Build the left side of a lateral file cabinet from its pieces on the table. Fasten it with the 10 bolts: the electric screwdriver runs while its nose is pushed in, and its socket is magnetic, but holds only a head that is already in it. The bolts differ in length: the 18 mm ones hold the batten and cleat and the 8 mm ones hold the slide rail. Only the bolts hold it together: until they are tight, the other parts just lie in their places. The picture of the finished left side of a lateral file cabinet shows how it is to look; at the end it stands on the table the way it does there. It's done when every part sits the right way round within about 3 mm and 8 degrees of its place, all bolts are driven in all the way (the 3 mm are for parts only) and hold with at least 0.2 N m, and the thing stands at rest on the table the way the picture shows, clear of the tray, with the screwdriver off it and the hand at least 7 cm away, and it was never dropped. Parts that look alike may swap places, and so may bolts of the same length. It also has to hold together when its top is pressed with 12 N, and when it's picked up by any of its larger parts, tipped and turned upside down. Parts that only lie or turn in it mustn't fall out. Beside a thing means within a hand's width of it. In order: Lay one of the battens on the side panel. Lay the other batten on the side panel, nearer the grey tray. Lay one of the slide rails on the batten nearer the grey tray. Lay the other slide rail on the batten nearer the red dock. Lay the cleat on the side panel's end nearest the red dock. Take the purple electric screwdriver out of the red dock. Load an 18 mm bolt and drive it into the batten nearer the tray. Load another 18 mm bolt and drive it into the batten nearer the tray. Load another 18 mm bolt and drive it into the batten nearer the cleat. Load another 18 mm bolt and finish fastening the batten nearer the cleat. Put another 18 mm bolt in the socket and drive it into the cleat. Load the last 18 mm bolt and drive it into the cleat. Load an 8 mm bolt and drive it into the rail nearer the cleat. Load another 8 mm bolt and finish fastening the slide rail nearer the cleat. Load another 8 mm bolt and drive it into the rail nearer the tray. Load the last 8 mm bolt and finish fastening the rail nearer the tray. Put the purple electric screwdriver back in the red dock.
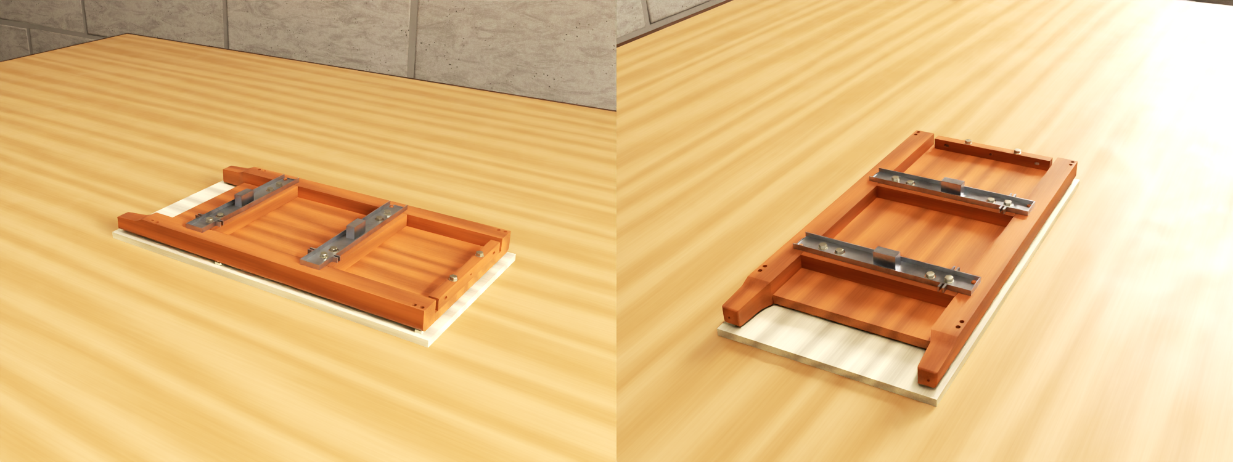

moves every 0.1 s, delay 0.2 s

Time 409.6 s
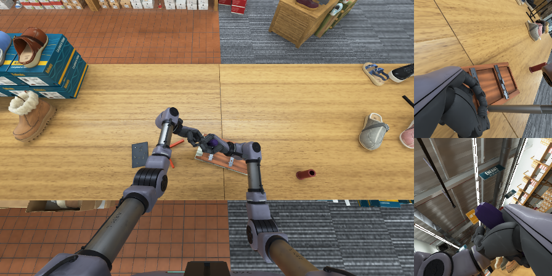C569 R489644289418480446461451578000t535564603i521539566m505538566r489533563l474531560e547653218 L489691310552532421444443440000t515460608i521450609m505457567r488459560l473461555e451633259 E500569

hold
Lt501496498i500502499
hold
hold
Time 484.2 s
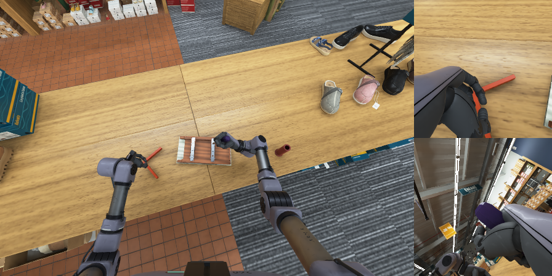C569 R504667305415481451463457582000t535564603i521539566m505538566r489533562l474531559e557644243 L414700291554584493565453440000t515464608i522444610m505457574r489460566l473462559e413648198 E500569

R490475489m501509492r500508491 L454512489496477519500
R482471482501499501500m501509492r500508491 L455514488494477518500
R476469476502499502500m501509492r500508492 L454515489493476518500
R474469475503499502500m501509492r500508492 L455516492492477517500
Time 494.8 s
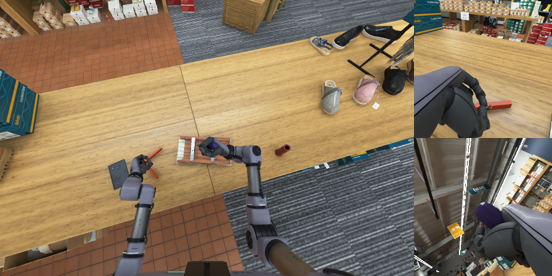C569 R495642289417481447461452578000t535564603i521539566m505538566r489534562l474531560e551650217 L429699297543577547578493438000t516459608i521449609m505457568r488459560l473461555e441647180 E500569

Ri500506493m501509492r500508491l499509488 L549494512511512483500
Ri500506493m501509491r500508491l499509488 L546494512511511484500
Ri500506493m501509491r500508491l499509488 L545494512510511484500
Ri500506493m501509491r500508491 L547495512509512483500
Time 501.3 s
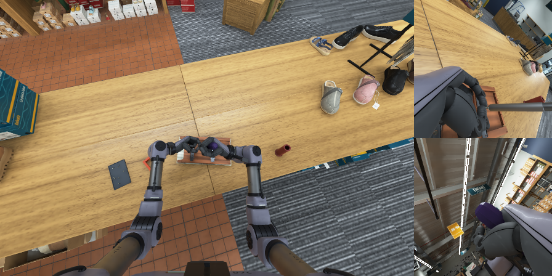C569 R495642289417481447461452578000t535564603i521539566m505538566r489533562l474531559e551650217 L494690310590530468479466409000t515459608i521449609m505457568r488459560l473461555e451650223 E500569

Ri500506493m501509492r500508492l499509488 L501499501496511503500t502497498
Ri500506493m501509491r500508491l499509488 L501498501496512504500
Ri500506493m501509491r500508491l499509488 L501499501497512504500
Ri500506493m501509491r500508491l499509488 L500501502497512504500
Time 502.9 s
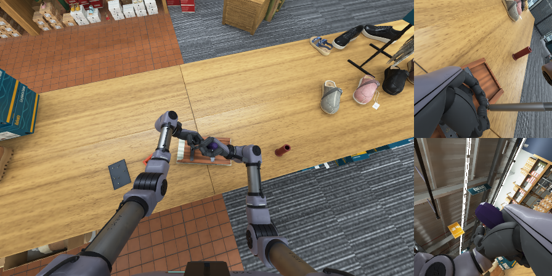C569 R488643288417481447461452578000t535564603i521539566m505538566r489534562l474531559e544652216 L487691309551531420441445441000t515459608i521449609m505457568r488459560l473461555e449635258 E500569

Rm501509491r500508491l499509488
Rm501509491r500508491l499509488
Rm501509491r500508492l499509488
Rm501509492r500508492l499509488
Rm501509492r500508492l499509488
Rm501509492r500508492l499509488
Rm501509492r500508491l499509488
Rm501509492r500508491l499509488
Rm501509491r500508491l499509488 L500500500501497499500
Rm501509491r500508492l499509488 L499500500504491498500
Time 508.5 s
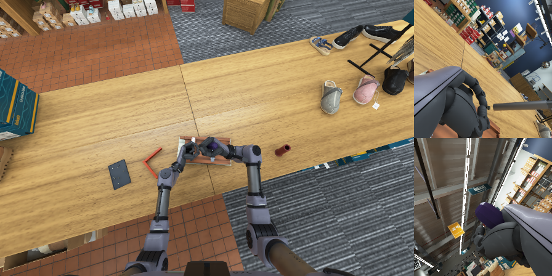C569 R495642289418481446461451578000t535564603i521539566m505538566r489533562l474531559e551650217 L493691311593513534536487408000t516459607i521449609m505457568r488459560l473461555e459650197 E500569

Ri500506493m501509491r500508491l499509488 L503498502
Ri500506493m501509491r500508491l499509488 L502498501
Ri500506493m501509491r500508491l499509488 L501498500
Ri500506493m501509491r500508492l499509488 L501497499
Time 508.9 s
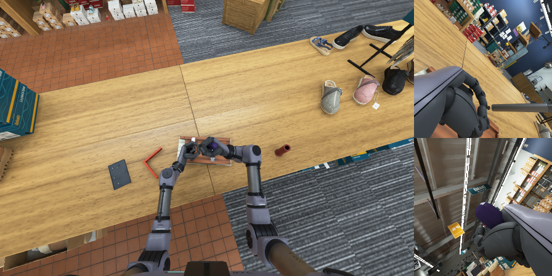C569 R495642289418481446461451578000t535564603i521539566m505538566r489533562l474531559e551650217 L494690312593512535536483408000t516459607i521449609m505457568r488459560l473461555e461650197 E500569

Ri500506493m501509492r500508492l499509488
Ri500506493m501509492r500508492l499509488 L501498499
Ri500506493m501509492r500508491l499509488 L500498499
Ri500506493m501509491r500508491l499509488 L500498499
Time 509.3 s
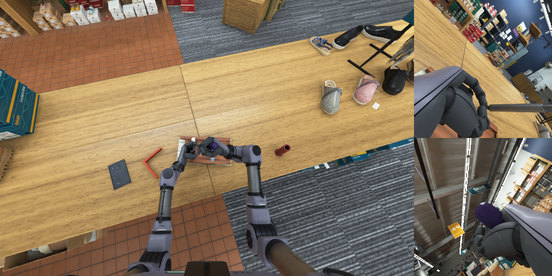C569 R495642289418481446461451578000t535564603i521539566m505538566r489534562l474531559e551650217 L495690311593512535537483409000t516459607i521449609m505457568r488459560l473461555e462650196 E500569

Ri500506493m501509491r500508491l499509488 L500500500499504501500
Ri500506493m501509491r500508491l499509488 L499501501497509503500
Ri500506493m501509491r500508492l499509488 L499500502496511504500
Ri500506493m501509492r500508492l499509488 L499498502496512503500
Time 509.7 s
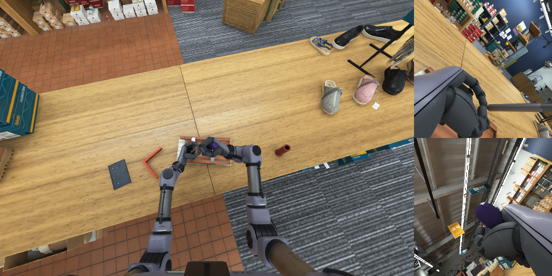C569 R495642289418481447461452578000t535564603i521539566m505538566r489533562l474531559e551650217 L495689311594513533535483408000t516459607i521449609m505457568r488459560l473461555e461650196 E500569

Ri500506493m501509492r500508492l499509488 L500499501496512503500
Ri500506493m501509492r500508491l499509488 L499500502497512503500
Ri500506493m501509491r500508491l499509488 L500500502497512504500
Ri500506493m501509491r500508491l499509488 L500498501496512504500
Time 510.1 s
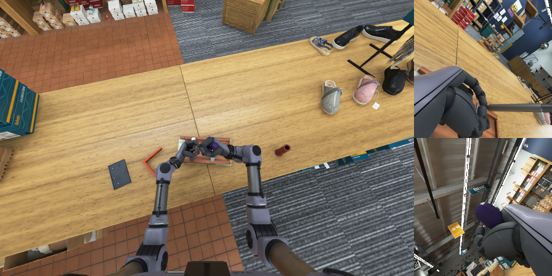C569 R495642289418481447461452578000t535564603i521539566m505538566r489534562l474531559e551650217 L495689311597519515519478404000t516459607i521449609m505457568r488459560l473461555e458651202 E500569

Ri500506493m501509491r500508492l499509488 L500498501496511503500
Ri500506493m501509491r500508492l499509488 L500500502496512503500
Ri500506493m501509492r500508492l499509488 L500500502497512503500
Ri500506493m501509492r500508491l499509488 L500498502497511504500
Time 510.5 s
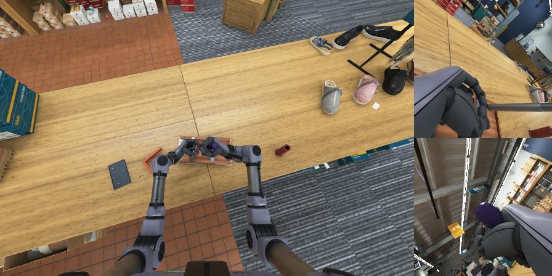C569 R495642289418481447461452578000t535564603i521539566m505538566r489533562l474531559e551650217 L495689310597524497504474404000t516459607i521449609m505457568r488459560l473461555e454651209 E500569

Ri500506493m501509492r500508491l499509488 L500499501496511504500
Ri500506493m501509491r500508491l499509488 L500501502496512503500
Ri500506493m501509491r500508491l499509488 L500500502496512503500
Ri500506493m501509491r500508492l499509488 L501498502497512504500
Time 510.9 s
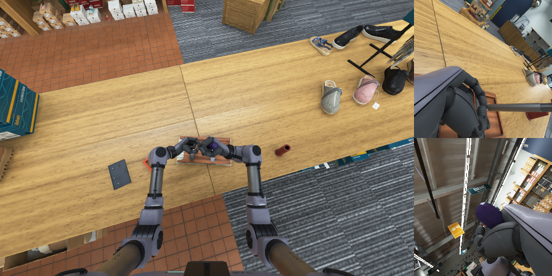C569 R495642289418481447461452578000t535564603i521539566m505538566r489533562l474531559e551650217 L495689310594529479489468406000t516459607i521449609m505457568r488459560l473461555e452651217 E500569

Ri500506493m501509491r500508492l499509488 L501499501497512504500
Ri500506492m501509492r500508492l499509488 L500500502496512503500
Ri500506492m501509492r500508491l499509488 L500500502496511503500
Ri500506493m501509492r500508491l499509488 L501498501497511504500
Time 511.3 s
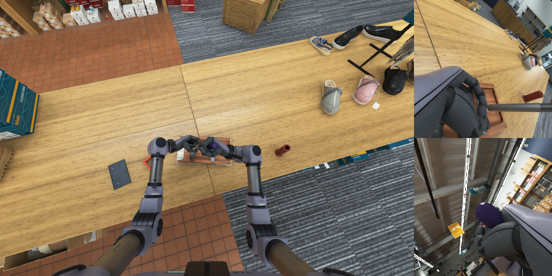C569 R495642289418481447461452578000t535564603i521539566m505538566r489534562l474531559e551650217 L495689310587531461474463411000t516459607i521449609m505457568r488459560l473461555e452649227 E500569

Ri500506493m501509491r500508491l499509488 L502499501497512504500
Ri500506493m501509491r500508492l499509488 L501500502496512503500
Ri500506493m501509491r500508492l499509488 L501500502496512504500
Ri500506493m501509492r500508492l499509488 L501498501497512504500
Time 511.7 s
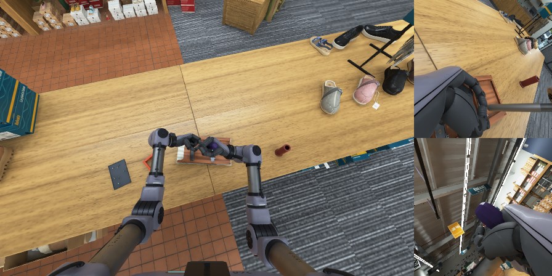C569 R495642289418481447461452578000t535564603i521539566m505538566r489533562l474531559e551650217 L494689310577533445461456419000t516459607i521449609m505457568r488459560l473461555e452646237 E500569

Ri500506493m501509492r500508492l499509488 L501499501497511503500
Ri500506493m501509492r500508491l499509488 L501501502497511503500
Ri500506493m501509491r500508491l499509488 L501500501497512504500
Ri500506493m501509491r500508491l499509488 L501498501497511504500
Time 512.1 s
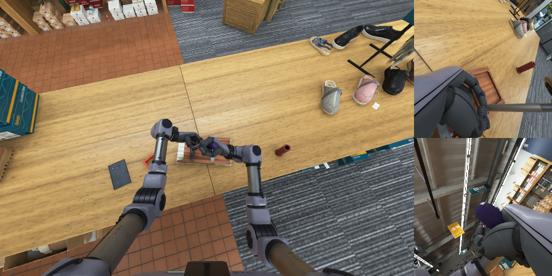C569 R495641289418481447461452578000t535564603i521539566m505538566r489534562l474531559e551650217 L494689310565533431450450429000t516459607i521449609m505457568r488459560l473461555e454641247 E500569

Ri500506493m501509491r500508492 L501499501498507503500
Ri500506493m501509492r500508492 L500501500499503501500
Ri500506493m501509492r500508492 L499502500
Ri500506493m501509492r500508492 L498502501
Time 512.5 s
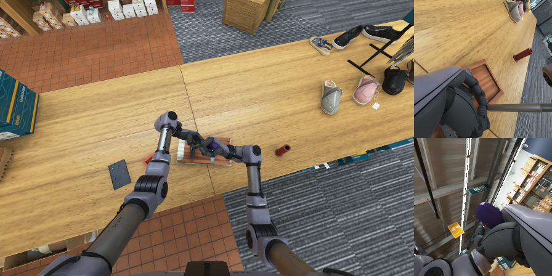C569 R490644286417481447461451578000t535564603i521539566m505538566r489533562l474531559e547653214 L490691307552532421443444440000t516459607i521449609m505457568r488459560l473461555e452637254 E500569

Ri500506493m501509491r500508491 L499501501
Ri500506493m501509491r500508491
Ri500506493m501509491r500508491
Ri500506493m501509492r500508492
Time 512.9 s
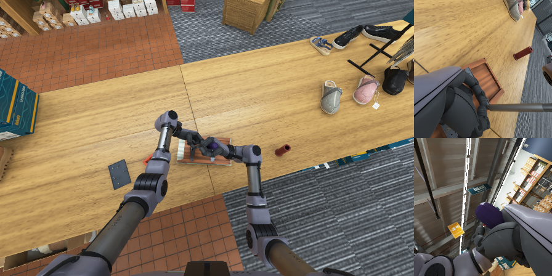C569 R495642289418481447461451578000t535564603i521539566m505538566r489534562l474531559e551650217 L494690310552532421443444440000t516459607i521449609m505457568r488459560l473461555e456634258 E500569

Ri500506493m501509492r500508492l499509489
Ri500506493m501509492r500508492
Ri500506493m501509491r500508492
Ri500506493m501509491r500508491l499509488
Ri500506493m501509491r500508491l499509488 Lt501497499
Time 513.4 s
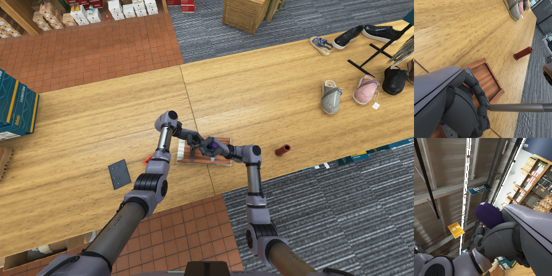C569 R495642289418481446461451578000t535564603i521539566m505538566r489534562l474531559e551650217 L494690310552532421443444440000t516459607i521449609m505457568r488459560l473461555e456634258 E500569

Ri500506493m501509491r500508491l499509488
Ri500506493m501509491r500508491l499509488 L499500500501497499500
Ri500506493m501509491r500508491l499509488 L499501500503490497500
Ri500506493m501509492r500508491l499509488 L498501499505486496500
Ri500506493m501509492r500508491l499509488 L497501497506484495500
Ri500506493m501509491r500508491l499509488 L498500498506483495500
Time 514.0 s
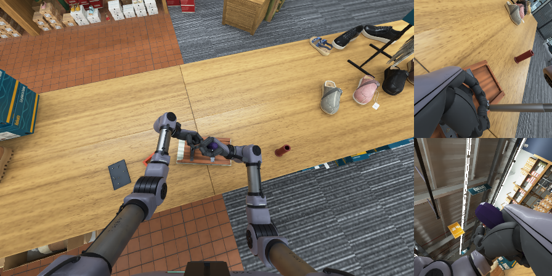C569 R490644286418481447461451578000t535564603i521539566m505538566r489534562l474531559e547653214 L490692307557533425446447435000t516459608i521449609m505457568r488459560l473461555e451639251 E500569

Ri500506493m501509491r500508491l499509488 L498500498505484495500
Ri500506493m501509491r500508491l499509488 L498501499505484495500
Ri500506493m501509491r500508491l499509488 L498501499505484495500
Ri500506493m501509491r500508491l499509488 L499501498505484495500
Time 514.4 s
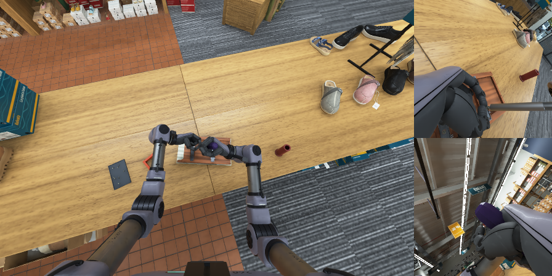C569 R495642289418481446461451578000t535564603i521539566m505538566r489534562l474531559e551650217 L494690310575534444460456419000t516459608i521449609m505457568r488459560l473461555e452645238 E500569

Ri500506493m501509491r500508491l499509488 L499501497506484494500
Ri500506493m501509492r500508491l499509488 L499501498506484494500
Ri500506493m501509492r500508491l499509488 L499501498506483495500
Ri500506493m501509491r500508491l499509488 L500501498505483495500
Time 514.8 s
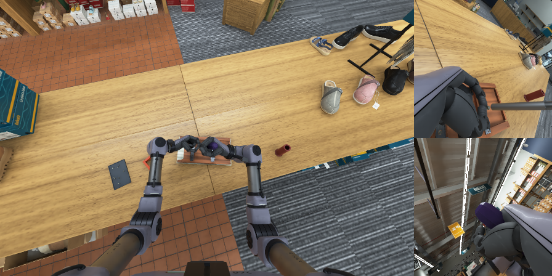C569 R495642289418481446461451578000t535564603i521539566m505538566r489534562l474531559e551650217 L493690310589532466477466409000t516459608i521449609m505457568r488459560l473461555e450649225 E500569

Ri500506493m501509491r500508491l499509488 L501501498505484495500
Ri500506493m501509491r500508491l499509488 L500501498506484495500
Ri500506493m501509491r500508491l499509488 L500501498506484495500
Ri500506493m501509491r500508491l499509488 L500502497505484495500
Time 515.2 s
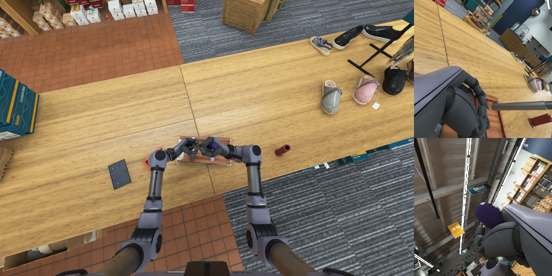C569 R488643288417481447461451578000t535564603i521539566m505538566r489534562l474531559e544652216 L487692310596527491498474403000t516459608i521449609m505457568r488459560l473461555e445652211 E500569

Ri500506493m501509491r500508492l499509488 L501501498506484495500
Ri500506493m501509491r500508492l499509487 L501501498506484495500
Ri500506493m501509492r500508491l499509487 L501502499506484495500
Ri500506493m501509492r500508491l499509487 L500502499504487496500
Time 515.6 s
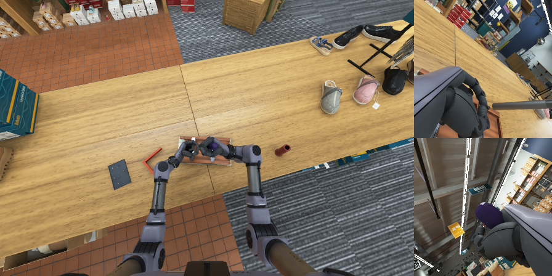C569 R495642289418481446461451578000t535564603i521539566m505538566r489534562l474531559e551650217 L493691311597520517520482404000t516459608i521449609m505457568r488459560l473461555e456651202 E500569

Ri500506493m501509492r500508491l499509488
Ri500506493m501509491r500508492l499509488
Ri500506493m501509491r500508492l499509488 L500500501
Ri500506493m501509491r500508492l499509488
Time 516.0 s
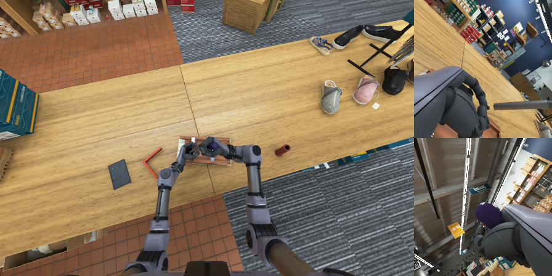C569 R488643288417481447461451578000t535564603i521539566m505538566r489533562l474531559e544652216 L487692310593513534535486407000t516459608i521449609m505457568r488459560l473461555e451651196 E500569

Ri500506493m501509492r500508491l499509488
Ri500506493m501509492r500508491l499509488
Ri500506493m501509492r500508491l499509488
Ri500506493m501509491r500508492l499509488
Ri500506493m501509491r500508492l499509488
Ri500506493m501509491r500508492l499509488
Ri500506493m501509492r500508491l499509488
Ri500506493m501509492r500508491l499509488
Ri500506493m501509492r500508491l499509488
Ri500506493m501509491r500508492l499509488
Ri500506493m501509491r500508492l499509488
Ri500506493m501509491r500508492l499509488
Ri500506493m501509491r500508491l499509488
Ri500506493m501509492r500508491l499509488
Ri500506493m501509492r500508491l499509488
Ri500506493m501509492r500508492l499509488
Ri500506493m501509491r500508492l499509488
Ri500506493m501509491r500508492l499509488
Ri500506493m501509491r500508491l499509488
Ri500506493m501509492r500508491l499509488
Ri500506493m501509492r500508491l499509488
Ri500506493m501509492r500508492l499509488 L501499501499499499500
Ri500506493m501509491r500508492l499509488 L502498502498499499500
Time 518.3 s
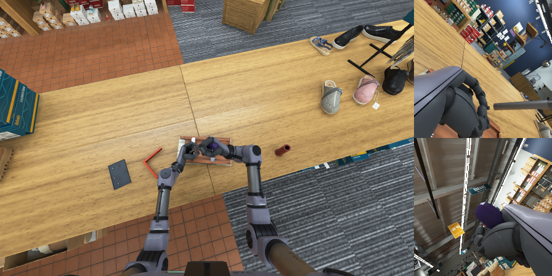C569 R495642289418481446461451578000t535564603i521539566m505538566r489533562l474531559e551650217 L493691311593513534536486408000t516459608i521449609m505457568r488459560l473461555e459650197 E500569

Ri500506493m501509491r500508492l499509488 L503497501498500499500
Ri500506493m501509491r500508491l499509488
Ri500506493m501509491r500508491l499509488 L501498499
Ri500506493m501509492r500508491l499509488 L501497499
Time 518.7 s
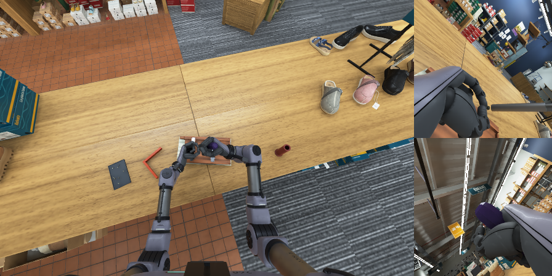C569 R495642289418481446461451578000t535564603i521539566m505538566r489534562l474531559e551650217 L494690311593513534536484408000t516459608i521449609m505457568r488459560l473461555e460650197 E500569

Ri500506493m501509492r500508492l499509488
Ri500506493m501509492r500508492l499509488 L501498500
Ri500506493m501509491r500508492l499509488 L501498500
Ri500506493m501509491r500508491l499509488 L501498500
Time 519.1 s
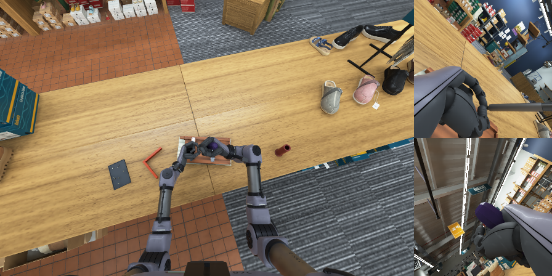C569 R495642289418481446461451578000t535564603i521539566m505538566r489534562l474531559e551650217 L494689311593513534536484408000t516459608i521449609m505457568r488459560l473461555e461650196 E500569

Ri500506493m501509491r500508491l499509488 L500499500499504501500t501497498
Ri500506493m501509491r500508491l499509488 L499501501497508502500
Ri500506493m501509492r500508492l499509488 L499500502496510503500
Ri500506493m501509492r500508492l499509488 L499497502497511504500
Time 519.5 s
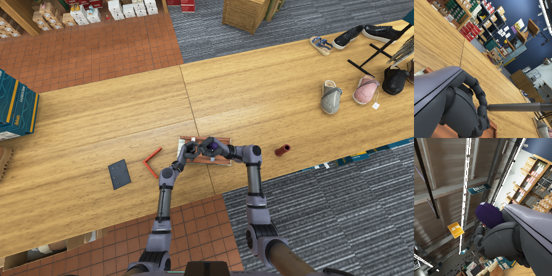C569 R488643288417481447461452578000t535564603i521539566m505538566r489533562l474531559e544652216 L488690310595514530532483407000t516459608i521449609m505457568r488459560l473461555e454651196 E500569

Ri500506493m501509492r500508492l499509488 L500498502497512504500
Ri500506493m501509491r500508491l499509488 L499500502496512503500
Ri500506493m501509491r500508491l499509488 L499500502496512503500i500503499
Ri500506493m501509491r500508491l499509488 L500498501496512504500
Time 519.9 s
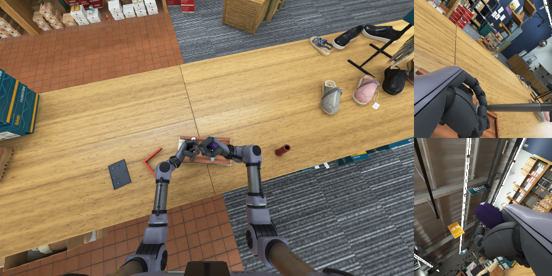C569 R488643288417481447461452578000t535564603i521539566m505538566r489534562l474531559e544652216 L488690310597520513517479404000t516459607i521449609m505457568r488459560l473461555e450652201 E500569

Ri500506493m501509492r500508492l499509488 L500499502496512504500
Ri500506493m501509492r500508492l499509488 L500501502497512503500
Ri500506493m501509492r500508492l499509488 L500500502497511503500t501496498
Ri500506493m501509491r500508491l499509488 L500498501496512504500
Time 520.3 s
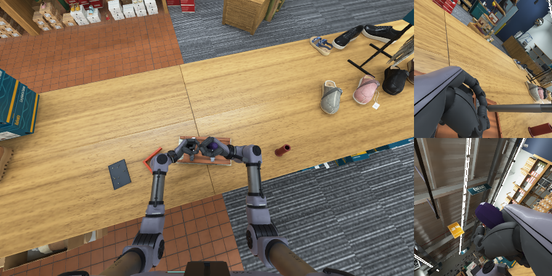C569 R495642289418481447461452578000t535564603i521539566m505538566r489534562l474531559e551650217 L495689311597525494501474404000t516459608i521450609m505457568r488459560l473461555e454651209 E500569

Ri500506493m501509491r500508491l499509488 L500498501496512504500
Ri500506493m501509491r500508491l499509488 L500500502497511503500
Ri500506493m501509491r500508492l499509488 L500500502497511503500t500498499i500504497
Ri500506493m501509492r500508492l499509488 L501499501496512504500
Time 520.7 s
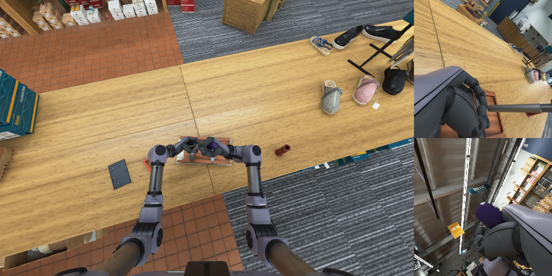C569 R495642289418481447461452578000t535564603i521539566m505538566r489533562l474531559e551650217 L494689310593529476486468406000t516458607i521449609m505457568r488459560l473461555e452651218 E500569

Ri500506493m501509492r500508492l499509488 L501499502496512504500i500504498
Ri500506493m501509492r500508491l499509488 L500501502496512503500
Ri500506493m501509491r500508491l499509488 L500500501497511503500
Ri500506493m501509491r500508491l499509488 L501498501497512504500t501497499
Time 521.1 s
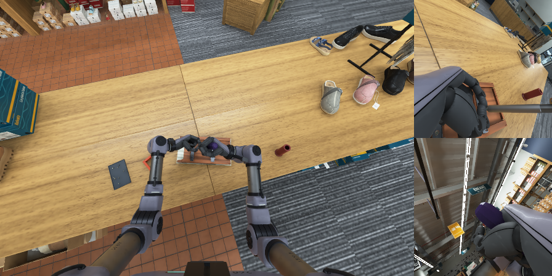C569 R495642289418481447461452578000t535564603i521539566m505538566r489534562l474531559e551650217 L494689310586532459472462412000t516458607i521450609m505457568r488459560l473461555e451649227 E500569

Ri500506493m501509491r500508492l499509488 L502499501496512504500t501496499i500504497m500499499l500500499
Ri500506493m501509491r500508492l499509488 L501501502496511504500t501495498i500505496m500499498r500500499l500499498
Ri500506493m501509492r500508492l499509488 L501500501497511504500i500506496m500499497r500499498
Ri500506493m501509492r500508491l499509488 L501498500497512503500t501495498l500499498
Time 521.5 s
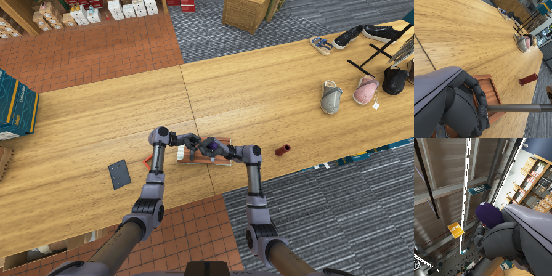C569 R495642289418481447461452578000t535564603i521539566m505538566r489534562l474531559e551650217 L494689310575533443459455420000t515458607i521450610m505456567r488459560l473461554e452646237 E500569

Ri500506493m501509492r500508491l499509488 L502499501496512503500m500500498r500499498
Ri500506493m501509491r500508491l499509488 L501501502496512504500m500500498
Ri500506493m501509491r500508492l499509488 L501500501497512504500r500499498l500500499
Ri500506493m501509491r500508492l499509488 L501498500497512504500i499507496
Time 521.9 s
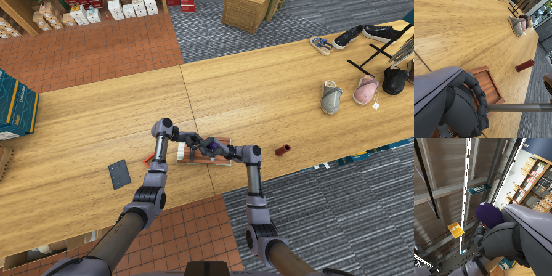C569 R495642289418481447461452578000t535564603i521539566m505538566r489533562l474531559e551650217 L494689310563533429449449431000t515458608i521450610m505455564r488457557l472460552e454641247 E500569

Ri500506493m501509491r500508492l499509488 L501499500498508503500
Ri500506493m501509492r500508491l499509488 L500500501499503501500t502495497
Ri500506493m501509492r500508491l499509488 L499502500t502494497
Ri500506493m501509492r500508491l499509488 L499502501
